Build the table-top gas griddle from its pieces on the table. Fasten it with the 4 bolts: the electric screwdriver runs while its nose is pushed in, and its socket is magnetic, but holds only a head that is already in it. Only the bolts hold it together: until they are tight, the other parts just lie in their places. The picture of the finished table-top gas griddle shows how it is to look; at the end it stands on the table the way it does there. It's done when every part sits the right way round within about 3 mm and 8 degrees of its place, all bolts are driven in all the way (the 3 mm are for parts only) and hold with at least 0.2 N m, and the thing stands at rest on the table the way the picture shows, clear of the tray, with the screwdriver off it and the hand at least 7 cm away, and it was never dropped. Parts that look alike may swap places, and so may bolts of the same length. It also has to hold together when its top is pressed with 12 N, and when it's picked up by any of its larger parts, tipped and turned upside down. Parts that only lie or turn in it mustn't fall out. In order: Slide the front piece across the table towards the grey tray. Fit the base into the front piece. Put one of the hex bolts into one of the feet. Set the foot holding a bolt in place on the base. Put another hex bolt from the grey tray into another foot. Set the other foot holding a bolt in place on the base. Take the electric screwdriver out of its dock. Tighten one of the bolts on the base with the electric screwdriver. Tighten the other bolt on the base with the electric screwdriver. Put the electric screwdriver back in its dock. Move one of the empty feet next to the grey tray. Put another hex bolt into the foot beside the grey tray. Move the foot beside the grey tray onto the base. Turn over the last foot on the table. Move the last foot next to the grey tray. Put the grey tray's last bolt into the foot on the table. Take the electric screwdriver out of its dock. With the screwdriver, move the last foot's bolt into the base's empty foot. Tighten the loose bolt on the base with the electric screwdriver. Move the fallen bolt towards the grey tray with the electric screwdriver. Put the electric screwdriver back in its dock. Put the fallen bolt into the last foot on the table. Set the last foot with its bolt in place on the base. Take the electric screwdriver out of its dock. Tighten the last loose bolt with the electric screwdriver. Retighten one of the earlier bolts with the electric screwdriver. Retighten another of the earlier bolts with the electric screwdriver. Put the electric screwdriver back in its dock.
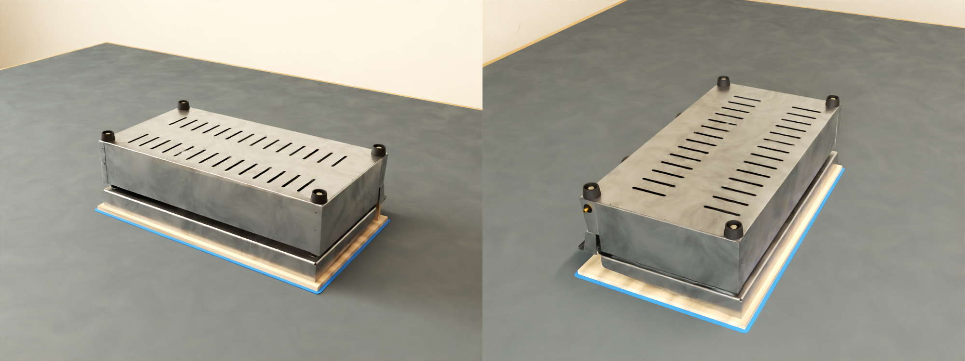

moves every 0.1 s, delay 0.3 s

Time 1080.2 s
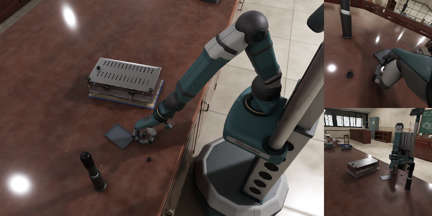C551 R481732395490590458403500525000t518539606i519551608m507544567e569618427

hold
hold
hold
hold
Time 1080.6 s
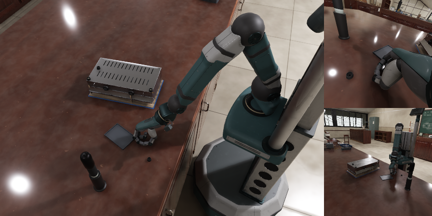C551 R481735394488589456404501527000t518539606i520551608m507544567e567619427

hold
hold
hold
R500501500
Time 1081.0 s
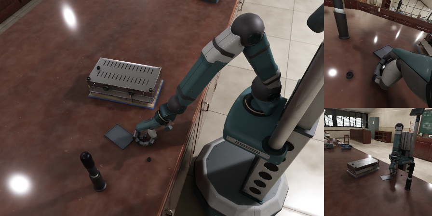C551 R481735394488589456404501527000t518539606i520551608m507544567e567619427

hold
hold
hold
hold
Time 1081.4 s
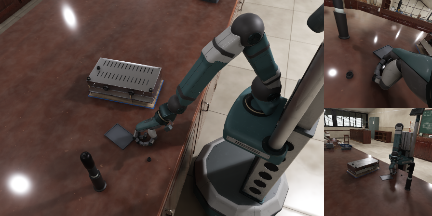C551 R481735394488589456404501527000t518539606i520551608m507544567e566619427

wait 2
Rt500502499i500498499
Rt500501500i500499500
Rt500498500i500502500
Rt500496500i500504500
Rt500493500i499509500m500500501
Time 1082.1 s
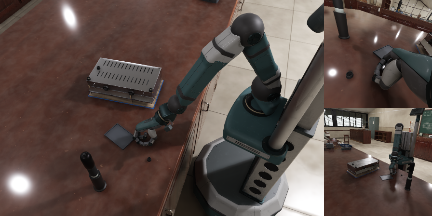C551 R481735394488589456404501527000t518539606i519551608m507544567e566619427

Rt500493502i499509500m500499504
Rt500497500m500499505
Ri499503500m500500505
Rt499500499m500500504
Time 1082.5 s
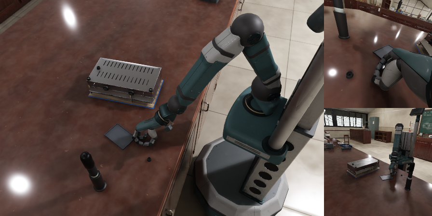C551 R481735394488589456404501527003t518533606i519558608m507544567e566619427

hold
hold
hold
hold
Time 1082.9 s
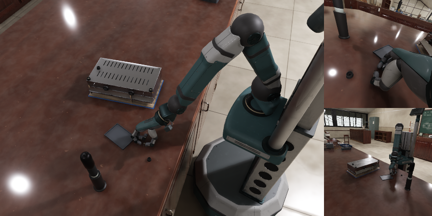C551 R481735394488589456404501527006t517532606i518562608m507543574e566619427

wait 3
R500499501
R500495503500501500500
R502491505499502500500
R504487510499503500500
R506486515499504500500
R506488514499504500500
R504492511499503501500
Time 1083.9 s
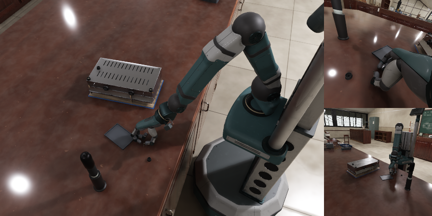C551 R481733396487589456404501529006t517532606i518562608m507543574e569617428

R502496506
hold
hold
hold
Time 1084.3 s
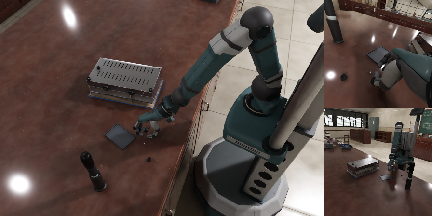C551 R483728401485588455406500533006t517532606i518562608m507543574e574615430

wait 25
R499502498
R497506493500498499500
R496510488501497499500
R496512487501497500500
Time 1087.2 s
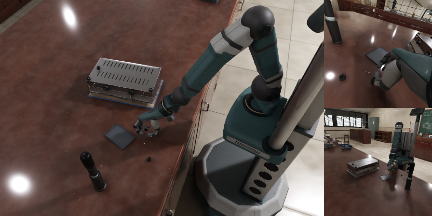C551 R483728401485588455406500533006t517532606i518562608m507543574e574615430

R497512490500498500500
R498511494
R500508497
hold
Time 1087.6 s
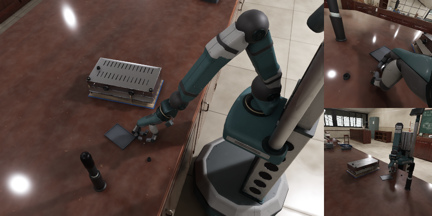C551 R481733396487589456404501529006t517532606i518562608m507543574e569618428

R500501500
hold
hold
hold
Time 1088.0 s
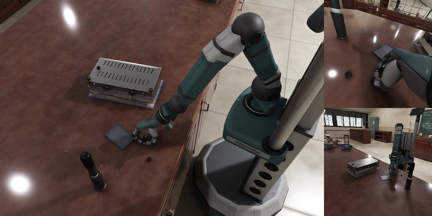C551 R481735395487589455404501529006t517532606i518562608m507543574e567619427

R501500500
hold
R500501500
hold
R500502500
hold
hold
hold
hold
hold
hold
Rt500500501
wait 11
Rt500504500i500495501
R500501500
Rt500504500i501495500
Ri501494500
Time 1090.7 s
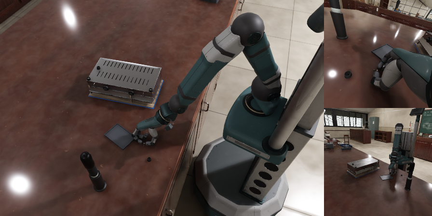C551 R481735396487588455404501529005t518533607i518561608m507543574e567619427

Ri501495500
Rt500499500i501495500
Rt500499499i500499499m499500499
Rm500500498
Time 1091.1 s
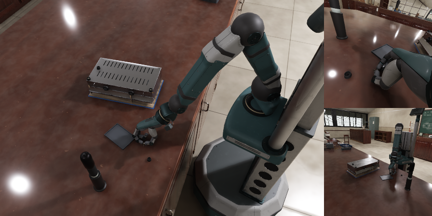C551 R481735396487589455404501529000t518536607i519555608m507543574e567619427

Rm500500497
Rt500502500i500499500
Ri500498500m500500498
Rt500501500
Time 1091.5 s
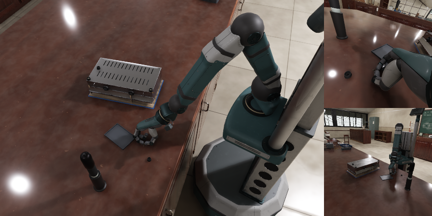C551 R481736396487589455404501529000t518536606i519553607m506543573e566619427

hold
hold
hold
hold
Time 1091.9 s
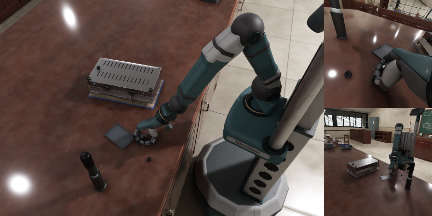C551 R481735396487589455404501529000t518536606i519553608m507543570e567619427

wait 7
R500500500
R500498500
R500496500
R500494500
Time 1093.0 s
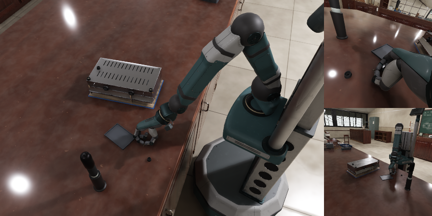C551 R481735396487589455404501529000t518536606i519553608m507543570e567619427

R501493500
R501493500
R501494500
R500495500
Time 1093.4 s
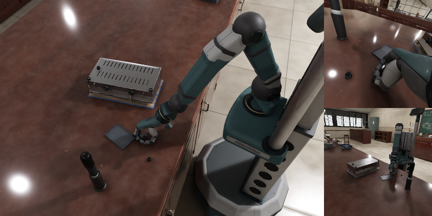C551 R482733396487588455404501529000t518536606i519553608m507543570e568618428

hold
hold
hold
hold
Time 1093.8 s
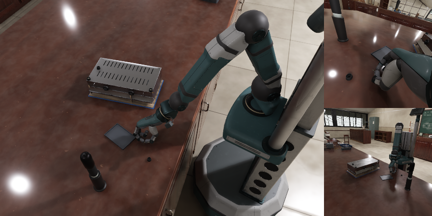C551 R482731396487589455404501529000t518536606i519553608m507543570e570617428

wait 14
R500499500501499500500
R501495499502497501500
R501492498504495503500
R502493496507491505500
R501495494510488506500
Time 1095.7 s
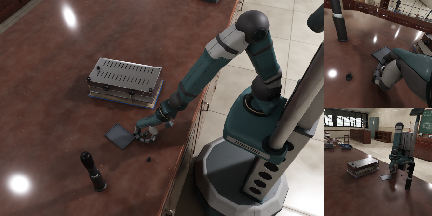C551 R482731395488589456404500528000t518536606i519553608m507543570e570617428

R501496492511486506500
R501497491511486507500
R502497491511486507500
R502498492511486507500
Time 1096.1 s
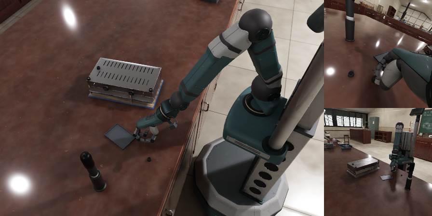C551 R482728393486594467401489509000t518536606i519553608m507543570e572616428

R502497492511486507500
R502498492511486507500
R502498492511486508500
R502498492511487508500
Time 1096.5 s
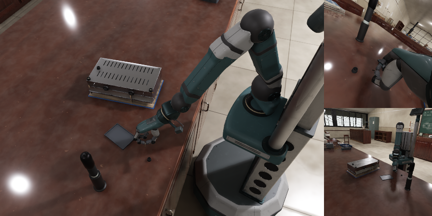C551 R483728391483596478403480489000t518536606i519553608m507543570e573616427

R502498492512487508500
R503498492512487507500
R503498492512487508500
R503498493512487508500
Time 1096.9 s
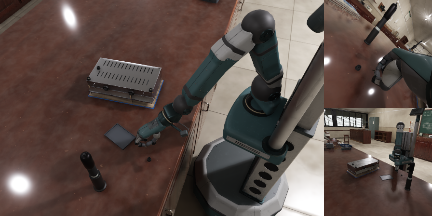C551 R483727388473596492411472464000t518536606i519553608m507543570e574616426

R504499492512487508500
R504498492511487508500
R503498492511488509500
R502498493512488509500
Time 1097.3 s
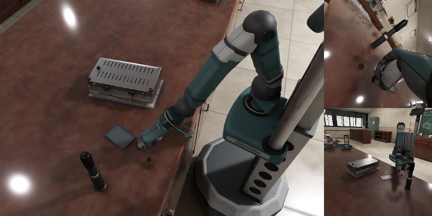C551 R484726386464593502421471446000t518536606i519553608m507543570e574616425

R503498493512488509500
R504498493512488509500
R503498493512488510500
R502499493512488510500
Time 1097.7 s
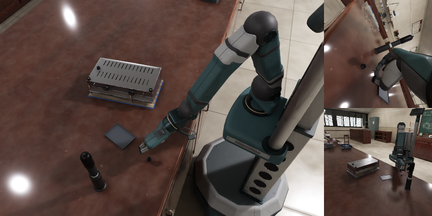C551 R484725383450586511438473426000t518536606i519553608m507543570e575616424

R503499493512489510500
R504499493512489510500
R504499494512489510500i500499499
R503501494512490510500
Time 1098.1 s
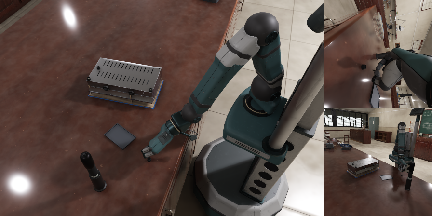C551 R485724380436575516455479413000t518536606i519553608m507543570e575616422

R503505495510491508500
R502509496508493506500
R501511497504496504500
R500512499
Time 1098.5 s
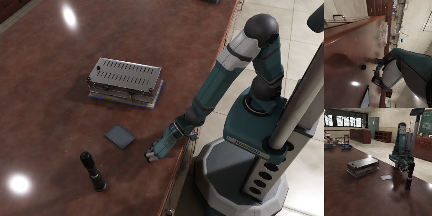C551 R486724378426565517468488406000t518536606i519553608m507543570e574617421

R500509500
hold
hold
hold
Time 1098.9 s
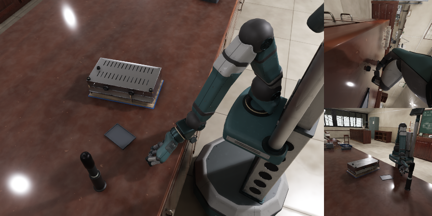C551 R486728378423561517471491405000t518536606i519553608m507543570e570619418

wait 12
R501500499
R501499498
hold
hold
hold
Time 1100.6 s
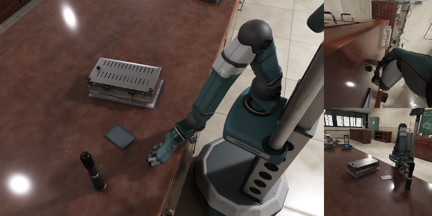C551 R486728377423561517471490405000t518536606i519553608m507543570e570619418

hold
R500500500
hold
hold
hold
R500500500
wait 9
R500499501
hold
hold
hold
hold
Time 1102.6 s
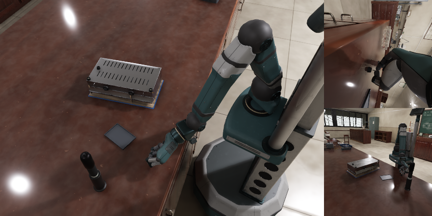C551 R486728377423561517471490405000t518536606i519553608m507543570e571619418

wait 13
R499501500
R499502500
hold
hold
hold
hold
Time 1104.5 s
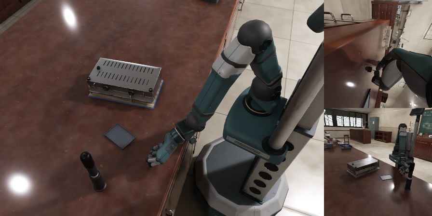C551 R486729377423561517471490405000t518536606i519553608m507543570e570619418

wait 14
R500500500501500499500
R499500500504499497500
R499499500505499496500
hold
hold
hold
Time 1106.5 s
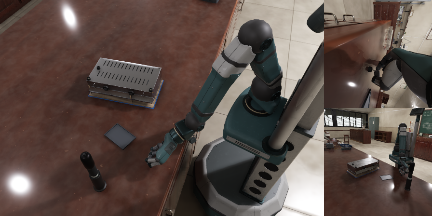C551 R486729377425563519472496404000t518536606i519553608m507543570e571619418

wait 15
R500500500500500498500
R500499500500502495500
R500499500499502495500
R500499500
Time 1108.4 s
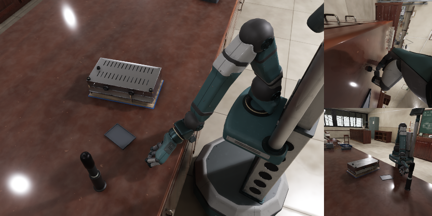C551 R486729377425564519472496404000t518536606i519553608m507543570e571618419

hold
hold
hold
hold
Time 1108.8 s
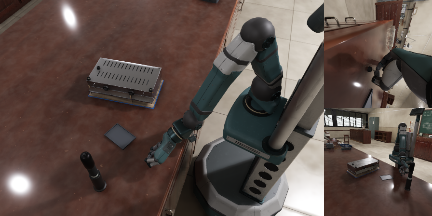C551 R486729377429567520470497405000t518536606i519553608m507543570e572618419

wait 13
R500502500
R500506500e500506500
R500508500
R500506500e502507501
R500501500
hold
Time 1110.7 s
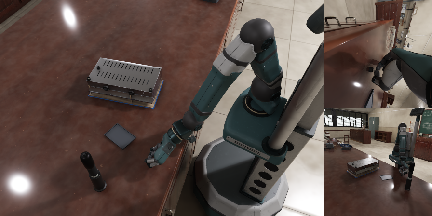C551 R486731377429568520470497405000t518536606i519553608m507543570e572620419

hold
hold
hold
hold
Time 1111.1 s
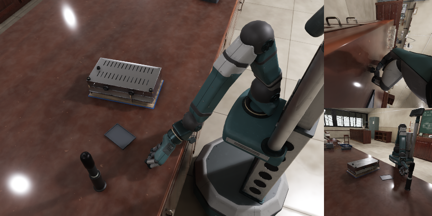C551 R486731377429567520470497405000t518536606i519553608m507543570e572621419

Rt500501500i500499500
Rt500498500i500502500
Rt500497500i500503500
Rt500498500i499505500
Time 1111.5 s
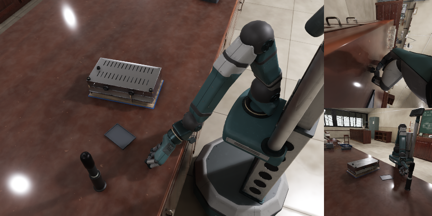C551 R486731377429567520470497405000t518536606i519553608m507543570e572621419

Rt500501500m500500502
Rt500498500i499506500
R500499500m500500502
R500498500m500500502
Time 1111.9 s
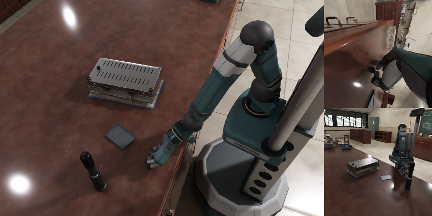C551 R486731377429567520470497405002t517534606i518558608m507543571e572621419

hold
Rm500500502
hold
hold
